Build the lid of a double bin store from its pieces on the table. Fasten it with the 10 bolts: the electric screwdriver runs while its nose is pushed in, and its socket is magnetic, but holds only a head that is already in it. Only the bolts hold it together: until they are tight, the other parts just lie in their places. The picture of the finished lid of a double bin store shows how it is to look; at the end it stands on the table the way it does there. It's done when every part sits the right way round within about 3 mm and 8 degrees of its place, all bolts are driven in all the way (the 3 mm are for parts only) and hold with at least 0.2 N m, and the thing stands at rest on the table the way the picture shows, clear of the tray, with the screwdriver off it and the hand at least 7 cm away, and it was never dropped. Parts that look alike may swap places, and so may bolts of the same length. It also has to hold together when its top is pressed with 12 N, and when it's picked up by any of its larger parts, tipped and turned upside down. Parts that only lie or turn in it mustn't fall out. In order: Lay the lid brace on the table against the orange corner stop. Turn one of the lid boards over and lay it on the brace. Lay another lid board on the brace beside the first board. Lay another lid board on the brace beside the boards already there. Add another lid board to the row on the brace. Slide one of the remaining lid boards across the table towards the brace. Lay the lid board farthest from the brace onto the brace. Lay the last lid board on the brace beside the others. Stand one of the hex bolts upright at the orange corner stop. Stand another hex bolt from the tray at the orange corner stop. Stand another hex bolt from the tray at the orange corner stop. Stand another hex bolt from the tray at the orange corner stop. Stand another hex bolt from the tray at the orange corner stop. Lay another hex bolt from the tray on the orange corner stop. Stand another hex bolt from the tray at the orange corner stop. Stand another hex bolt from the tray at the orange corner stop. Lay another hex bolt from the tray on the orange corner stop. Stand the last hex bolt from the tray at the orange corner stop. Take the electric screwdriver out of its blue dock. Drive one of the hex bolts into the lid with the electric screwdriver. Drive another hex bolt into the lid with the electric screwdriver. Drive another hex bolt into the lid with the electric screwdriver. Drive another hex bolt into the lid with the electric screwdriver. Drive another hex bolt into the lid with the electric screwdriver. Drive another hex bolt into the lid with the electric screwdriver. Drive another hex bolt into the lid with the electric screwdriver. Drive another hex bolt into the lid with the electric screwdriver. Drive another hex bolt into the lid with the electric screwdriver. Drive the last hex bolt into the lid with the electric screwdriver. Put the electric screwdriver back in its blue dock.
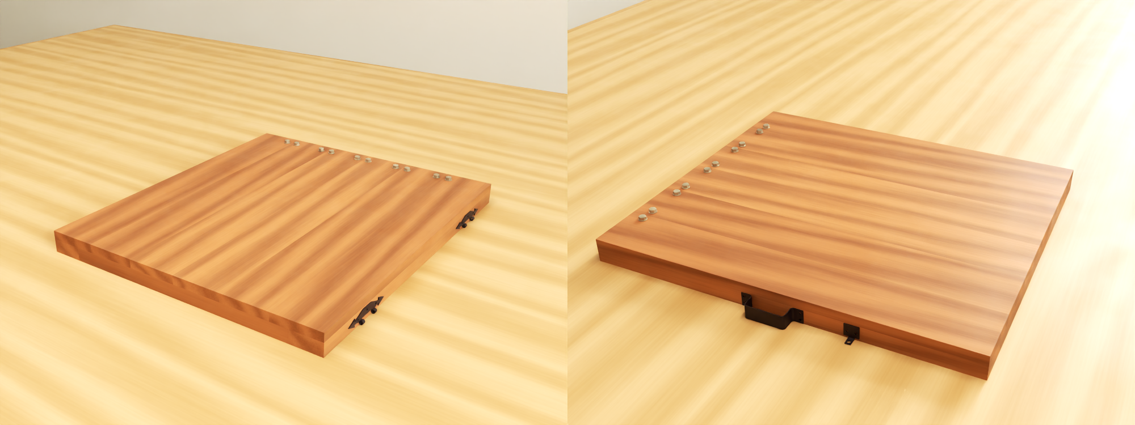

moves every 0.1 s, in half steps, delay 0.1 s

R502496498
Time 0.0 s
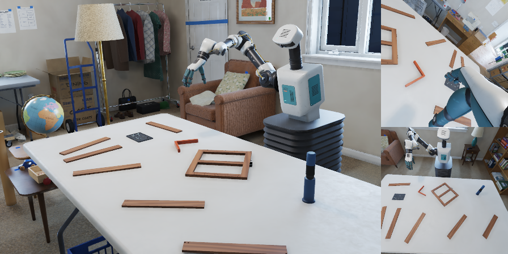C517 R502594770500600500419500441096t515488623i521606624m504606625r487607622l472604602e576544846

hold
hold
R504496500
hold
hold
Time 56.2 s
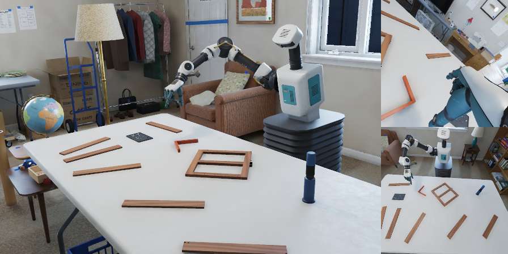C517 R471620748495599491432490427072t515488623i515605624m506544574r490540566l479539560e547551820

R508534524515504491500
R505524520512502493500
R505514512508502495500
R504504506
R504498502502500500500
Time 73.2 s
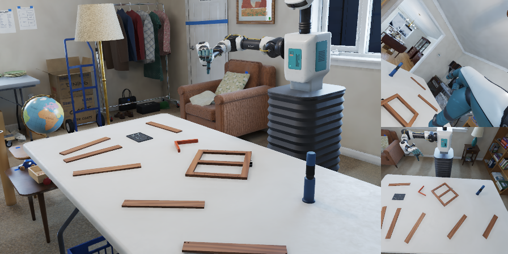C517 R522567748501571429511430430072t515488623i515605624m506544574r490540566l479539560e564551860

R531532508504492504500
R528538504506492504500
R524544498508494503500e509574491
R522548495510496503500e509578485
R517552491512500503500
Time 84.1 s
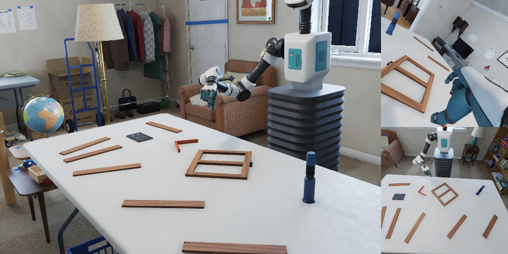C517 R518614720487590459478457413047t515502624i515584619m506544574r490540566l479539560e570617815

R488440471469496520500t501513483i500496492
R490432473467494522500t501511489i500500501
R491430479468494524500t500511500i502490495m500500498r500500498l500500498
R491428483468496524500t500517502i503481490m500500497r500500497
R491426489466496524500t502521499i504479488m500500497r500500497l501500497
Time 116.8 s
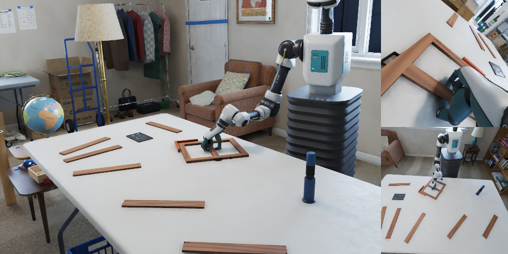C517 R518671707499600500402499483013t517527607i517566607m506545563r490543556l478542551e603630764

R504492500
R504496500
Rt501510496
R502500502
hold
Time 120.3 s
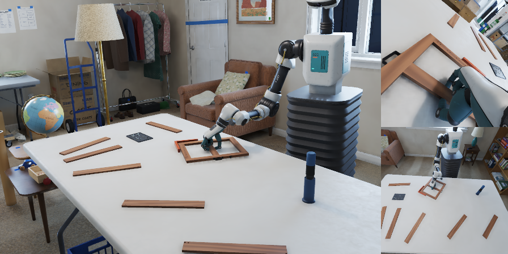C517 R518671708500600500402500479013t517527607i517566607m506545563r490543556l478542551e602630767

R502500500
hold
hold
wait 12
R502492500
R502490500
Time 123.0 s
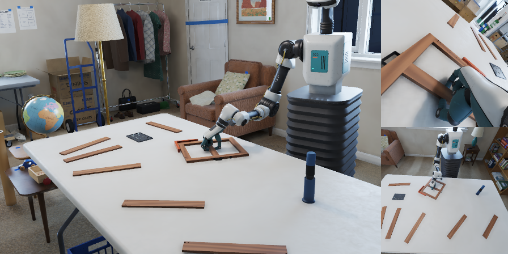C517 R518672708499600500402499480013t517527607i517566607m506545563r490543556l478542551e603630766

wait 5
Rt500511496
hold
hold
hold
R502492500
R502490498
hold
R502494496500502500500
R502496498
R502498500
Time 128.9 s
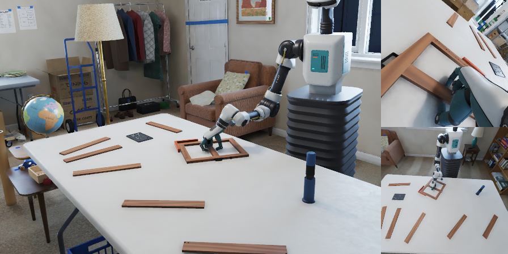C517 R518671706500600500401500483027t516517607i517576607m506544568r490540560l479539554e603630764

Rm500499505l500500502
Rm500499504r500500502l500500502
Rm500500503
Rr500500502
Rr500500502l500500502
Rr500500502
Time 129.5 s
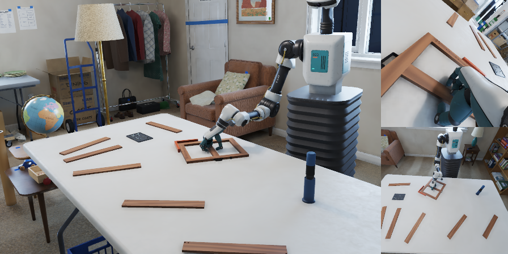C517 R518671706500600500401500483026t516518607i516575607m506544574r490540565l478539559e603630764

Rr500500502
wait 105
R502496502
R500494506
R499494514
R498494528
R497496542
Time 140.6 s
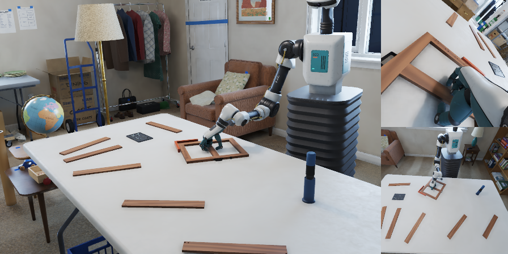C517 R518671708500600500401500483026t516518607i516575607m506544574r490540566l478539559e602630767

R495496548
R493496547
R493496547
R493498547
R493498547
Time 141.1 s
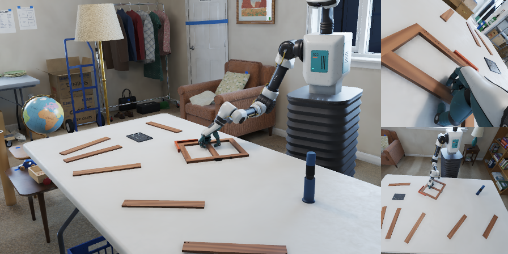C517 R516671720500600500401500483026t516518607i516575607m506544574r490540566l478539559e599626781

R495498540
R498496530
R501496518
R503496508
R504498502
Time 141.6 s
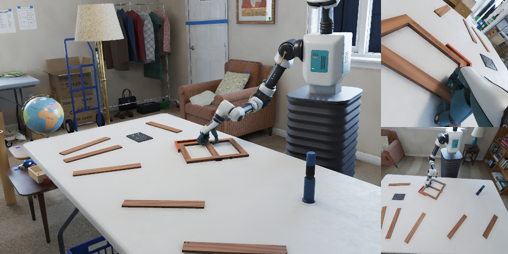C517 R515671728500600500401500483026t516518607i516575607m506544574r490540566l478539559e597622789

R504498500
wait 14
R502496500
R504496500
hold
hold
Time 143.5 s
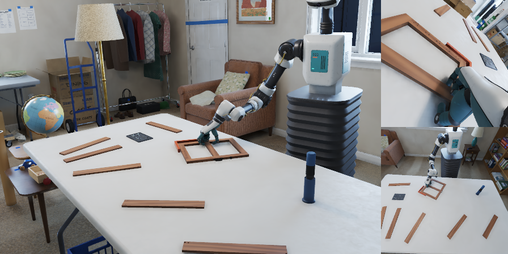C517 R515671728500600500401500483026t516518607i516575607m506544574r490540566l478539559e598622790

hold
hold
hold
hold
hold
hold
hold
hold
hold
hold
hold
R502498500
hold
hold
hold
hold
R502496500
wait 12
R504496498
hold
hold
R502498500
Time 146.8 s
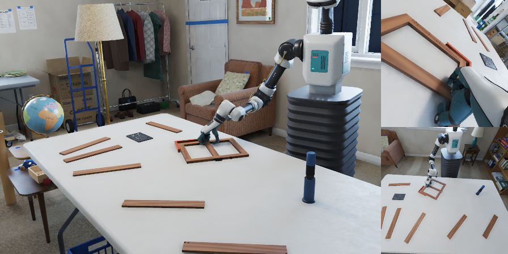C517 R516671728500600500401500483026t516518607i516575608m506544574r490540566l478539559e598622790

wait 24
R504498500
hold
hold
hold
hold
hold
hold
hold
hold
hold
hold
hold
Ri500498501
hold
Ri500498500
hold
R504496500
hold
hold
hold
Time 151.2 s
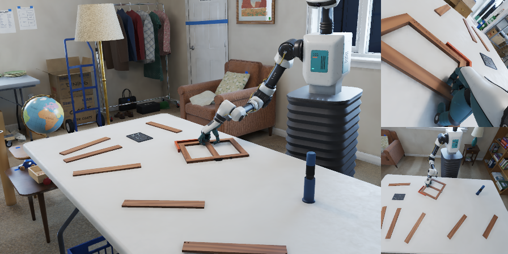C517 R516671729500600500401500483026t516518607i516575607m506544574r490540566l478539559e598622790

Ri501498499
hold
hold
Ri500499499
hold
hold
hold
hold
hold
hold
Ri499499500
hold
hold
R504498500
hold
hold
Ri500499500
hold
hold
hold
hold
hold
hold
hold
hold
hold
hold
hold
hold
hold
hold
hold
hold
hold
hold
hold
hold
hold
hold
hold
hold
Ri500498500
hold
hold
hold
hold
hold
hold
hold
hold
hold
hold
hold
hold
hold
hold
hold
hold
hold
hold
hold
hold
Ri500498499
hold
hold
hold
Ri500499500
hold
hold
hold
hold
Ri500499500
hold
hold
hold
hold
hold
hold
hold
Ri500499500
hold
Ri499500500
hold
hold
Ri500499500
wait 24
Ri500499499
hold
hold
hold
hold
hold
hold
hold
Ri500500501
hold
hold
hold
hold
hold
hold
Ri500499499
hold
hold
hold
Ri500499500
hold
hold
hold
hold
R500496498
R498496498
R498496496
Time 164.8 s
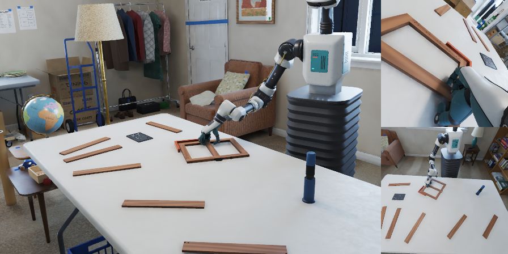C517 R516671729500600500401500483026t516518607i516575607m506544574r490540566l478539559e598623790

R495496490
R497496480i500501500
R502496466
R507498457
R511498451
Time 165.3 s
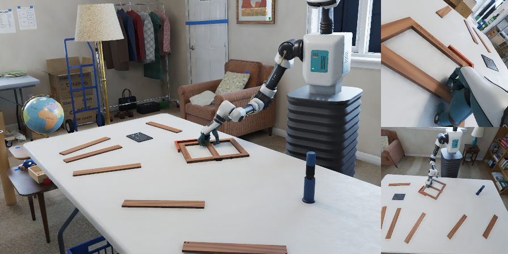C517 R516671723500600500401500483026t516518607i516576607m506544574r490540566l478539559e599626783

R509498457
R502498474
R495498492
R494498498
hold
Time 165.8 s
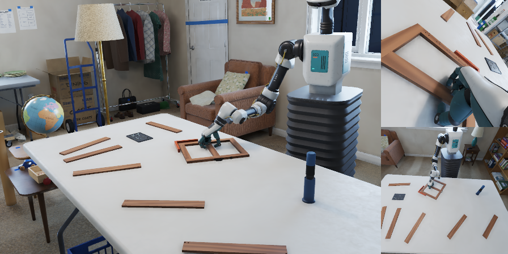C517 R516671717500600500401500483026t516518607i516576607m506544574r490540566l478539559e600628776

hold
R502496500
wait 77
R503496492
R505496480
R506498472
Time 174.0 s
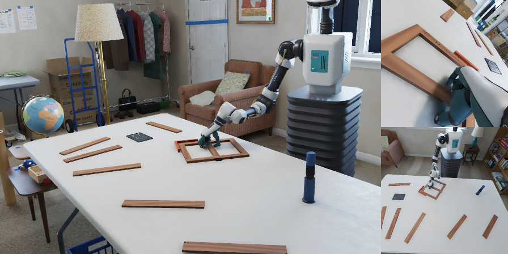C517 R516671716500600500401500483026t516518607i516576607m506544574r490540566l478539559e600628774

R506498470
R506496468
R506496468
R504496476
R503498488
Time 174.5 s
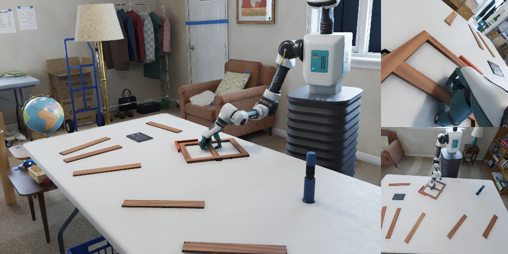C517 R517671708500600500401500483026t516518607i516576607m506544574r490540566l478539559e602630765

hold
hold
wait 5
R500496500
R496496498
R496496498
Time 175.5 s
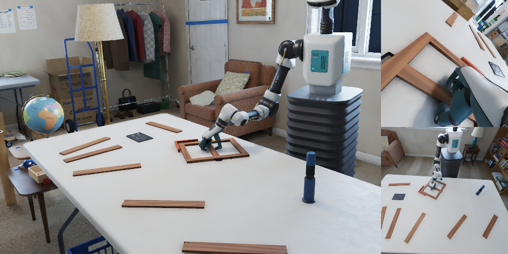C517 R517671707500600500401500483026t516518607i516576607m506544574r490540566l478539559e602630765

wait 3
R502496500
R506496500
Rt500501499
hold
hold
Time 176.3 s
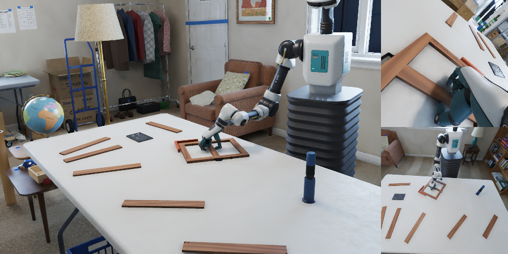C517 R517671707500600500401500483026t516519606i516576607m506544574r490540566l478539559e602630765

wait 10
R500498500
R496498500
R496496498
R496496498t501499500
hold
hold
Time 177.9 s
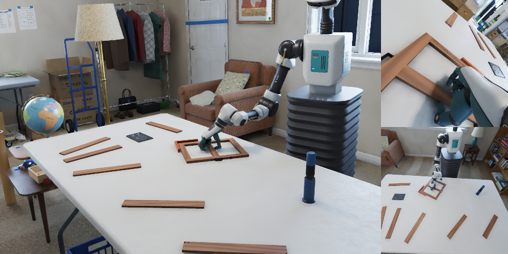C517 R516671707500600500401500483027t517518606i516576607m506544574r490540566l478539559e601629764

R504496500
R506498500
R506498500t500501500
Rt499501500
Rt499500500
hold
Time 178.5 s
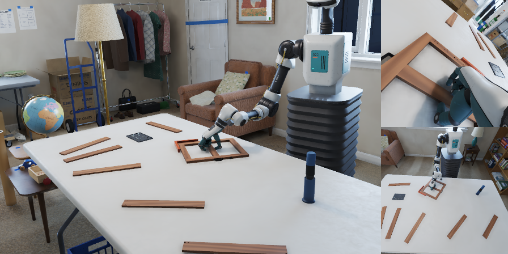C517 R517671707500600500401500483026t516518606i516576607m506544574r490540566l478539559e602630765

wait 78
R504496502
R506494502
R508490501
R508484499
R506478500
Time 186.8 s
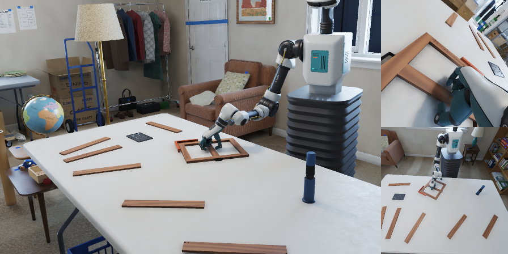C517 R518670708500600500401500483027t516518606i516576607m506544574r490540566l478539559e602630765

R502476500
R496470504
R489462509
R475456522502498502500
R464452532504496502500t500497501i500503500
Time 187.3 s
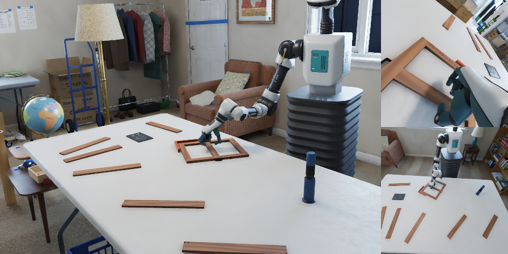C517 R515662710499600500402499483027t516518606i516576607m506544574r490540566l478539559e598628768

R451452545510492501500
R439452554514488503500
R430456563516484505500
R426460565518482505500
R424462565518482505500
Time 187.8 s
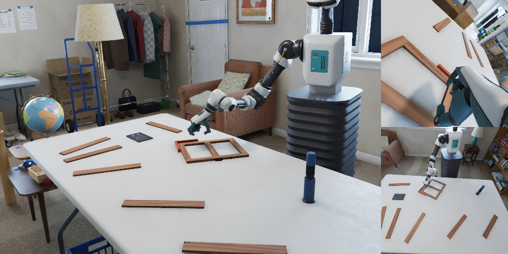C517 R499652724496599512404499472031t516515607i516579607m506544574r490540566l478539559e583618779

R424466563520482507500
R424466563521482509500
R424466567521480509500
R426468567519480511500
R430470565519480511500
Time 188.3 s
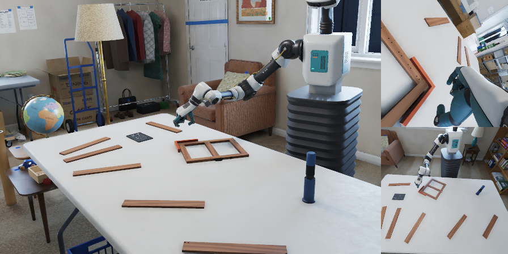C517 R479644741486595527410500456031t516515607i516579607m506544574r490540566l478539559e572606785

R430474565519480513500
R426474567519480513500
R428476567519480513500
R432478565517482513500
R440480558515484511500
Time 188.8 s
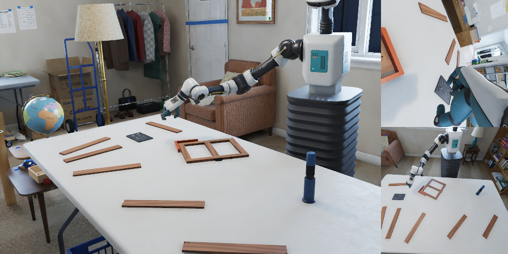C517 R459639758472588538419500441031t516515607i516579607m506544574r490540566l478539559e566599786

R447482552513486511500
R455482543511488509500
R462484537509490509500
R470486530507492508500
R476488524504494506500
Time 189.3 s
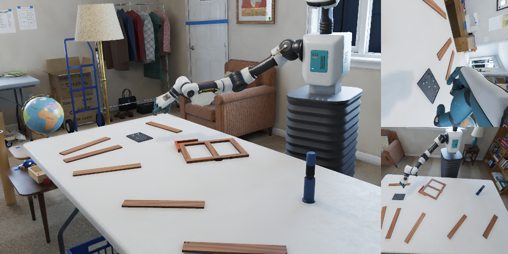C517 R447636769462582542426500433031t516515607i516579607m506544574r490540566l478539559e561594781

R481490519
R487492513502500502500
hold
hold
hold
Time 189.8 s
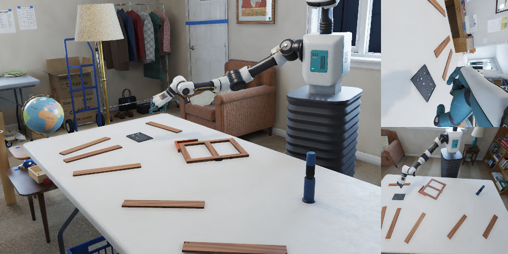C517 R443635772460581543426500432031t516515607i516579607m506544574r490540566l478539559e559592777

hold
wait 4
B503506504
B508517512
R506492496 B513531521
B517542528
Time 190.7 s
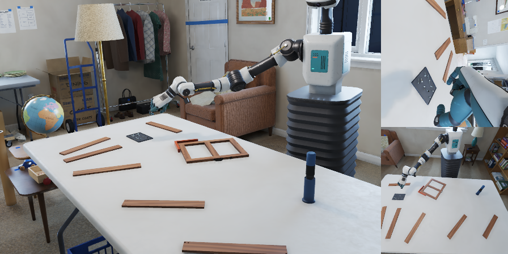C517 R444636763459581542428499431031t516515607i516579607m506544574r490540566l478539559e561592768

B521550534
B523555538
B524558539
B523555537
B521550534
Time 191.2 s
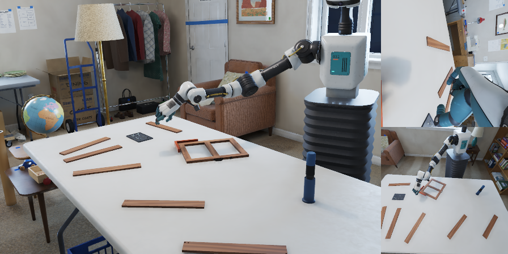C517 R459635706454581537437500422031t516515607i516579607m506544574r490540566l478539559e574592726

B517540528
B512529521
B507516512
B504507506
B508510508
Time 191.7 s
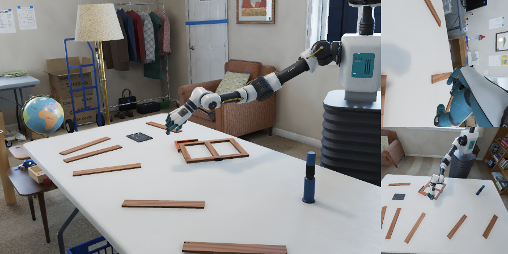C517 R471634675451581533444500417031t516515607i516579607m506544574r490540566l478539559e582592707

B516521517
B524532526
B531541533
B536547537
B537550539
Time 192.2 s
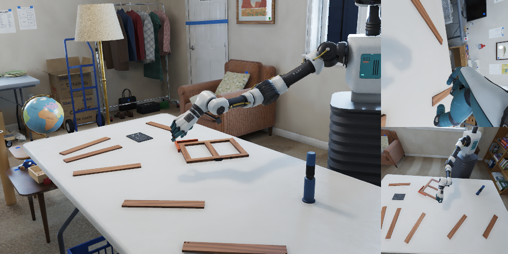C517 R482634639448581528451499413031t516515607i516579607m506544574r490540566l478539559e592593676

B535548539
R501498510 B533544536
B528537530
B521528523
B512516514
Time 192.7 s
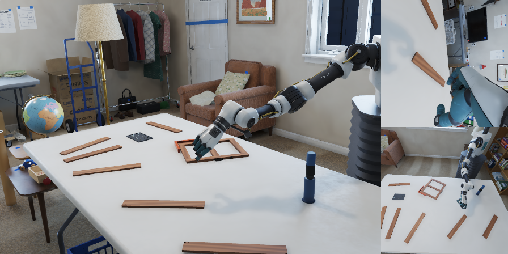C517 R505635586445581522463500407031t516515607i516579607m506544574r490540566l478539559e608592640

B506507506
B507506506
B516512513
B526521522
B535529529
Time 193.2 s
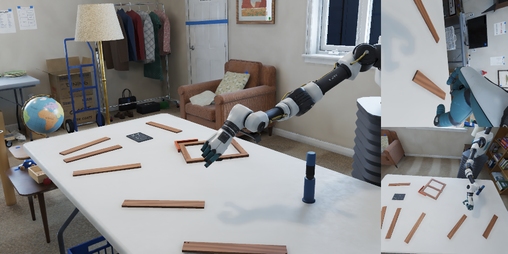C517 R513635568445581518468499405031t516515607i516579607m506544574r490540566l478539559e613592626

B540534534
B544537537
B544537538
B542536536
B538532533
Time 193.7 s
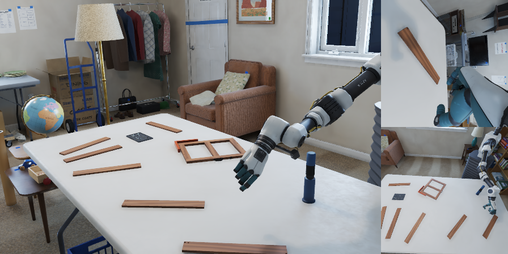C517 R539635518442581512479500402031t516515607i516579607m506544574r490540566l478539559e632592587

B532527528
B524519521
B514511512
hold
hold
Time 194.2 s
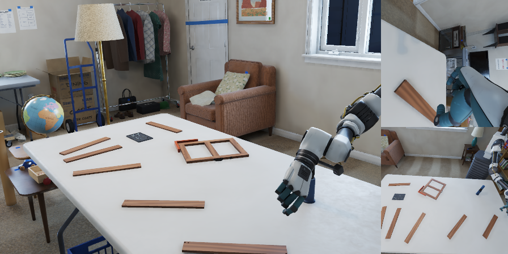C517 R558635489441581508487500401031t516515607i516579607m506544574r490540566l478539559e643592569

hold
hold
hold
hold
hold
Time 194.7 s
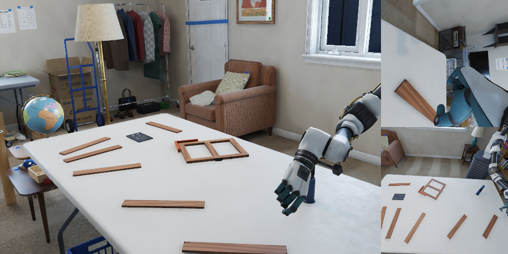C517 R558635490442581507487500401031t516515607i516579607m506544574r490540566l478539559e643592568

hold
hold
hold
hold
hold
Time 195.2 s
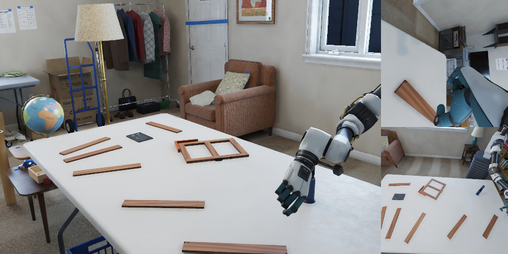C517 R558635490442581507487500401031t516515607i516579607m506544574r490540566l478539559e643592568

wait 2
R504504504e502506494
R504520504e500522496
R504540504e498542498
R502552502e494558500
R502556502e492566503
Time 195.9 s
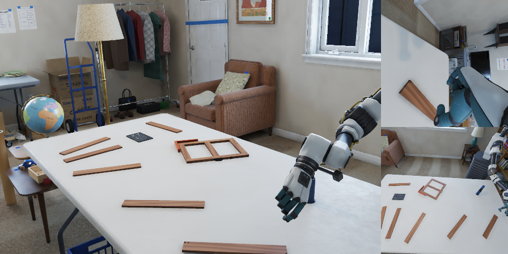C517 R558643490442581508487500401031t516515607i516579607m506544574r490540566l478539559e643599569

R502558502500500500500e488570505
R502552502e486568507
R502544502e484562507
R502528502e483550509
R502512502e486532507
